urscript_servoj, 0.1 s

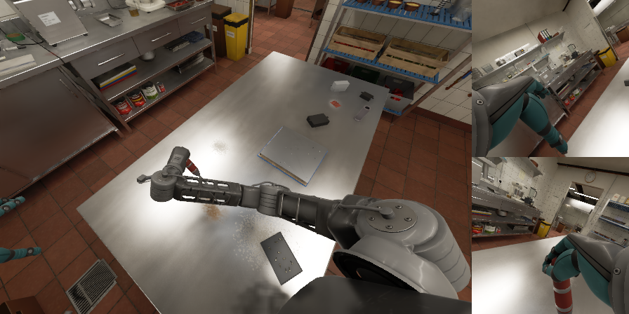R joints 33 4 -42 88 -36 -101 87, 625 -130 900, 39 -20 -90, 49 -78 38, 0, tips 23 45 122, 25 53 125, 6 50 123, -10 44 55. L joints 26 15 6 125 33 -85 -6, 569 242 1107, 47 -17 -86, -81 29 -50, 96, tips 15 12 123, 21 -106 124, 4 -106 125, -13 -107 122. Torso joints 325. Base. Head -44 58. Camera 209 -48 1476, 38 -37 -85, -70 -71 0
servoj([0.5843, 0.0756, -0.7410, 1.5390, -0.6276, -1.7577, 1.5187]) # right
rq_move(255) # right
set_thumb([0.023, 0.045, 0.122]) # right
set_index([0.025, 0.053, 0.125]) # right
set_middle([0.006, 0.050, 0.123]) # right
set_ring([-0.010, 0.044, 0.055]) # right
servoj([0.4465, 0.2535, 0.1076, 2.1898, 0.5844, -1.4787, -0.1042]) # left
rq_move(0) # left
set_thumb([0.015, 0.012, 0.123]) # left
set_index([0.021, -0.106, 0.124]) # left
set_middle([0.004, -0.106, 0.125]) # left
set_ring([-0.013, -0.107, 0.122]) # left
set_torso([0.325])
set_base([0.000, 0.000, 0.0000])
set_head([-0.7761, 1.0086])

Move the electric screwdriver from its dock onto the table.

servoj([0.6088, 0.0597, -0.7588, 1.4777, -0.5587, -1.7018, 1.4082]) # right
set_thumb([0.028, 0.077, 0.103]) # right
set_index([0.018, 0.031, 0.113]) # right
set_middle([0.004, 0.035, 0.113]) # right
set_ring([-0.011, 0.043, 0.056]) # right
servoj([0.4474, 0.2535, 0.1080, 2.1881, 0.5854, -1.4781, -0.1050]) # left
set_base([0.000, 0.000, -0.0001])
